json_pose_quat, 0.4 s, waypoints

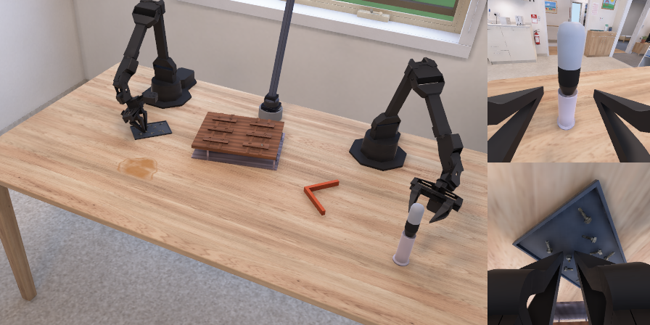R 352 -390 17, -10 38 -92, -97 -26 0, 13. L 525 667 143, 92 -27 -29, -28 -96 -1, 62. Camera 1721 614 1085, -74 -31 -59, -42 91 4
{"right": {"position": [0.352, -0.390, 0.017], "rotation": [0.122, -0.778, 0.596, 0.158], "gripper": 0.013}, "left": {"position": [0.525, 0.667, 0.143], "rotation": [0.083, 0.795, -0.116, 0.590], "gripper": 0.062}}

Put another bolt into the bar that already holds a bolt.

{"right": {"rotation": [0.124, -0.777, 0.596, 0.158], "gripper": 0.000}, "left": {"rotation": [0.082, 0.795, -0.116, 0.590]}}
